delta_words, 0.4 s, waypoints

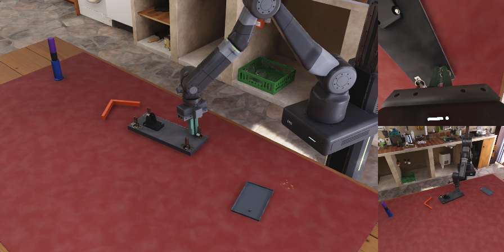R 16 935 1265, 5 100 -7, 81 0 59, 6. Base. Camera 971, 0 59 81, 100 0 0

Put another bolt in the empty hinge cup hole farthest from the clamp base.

R left 3 down 4 away 3 tipnear 9 tipright 7 close 6 B500500500
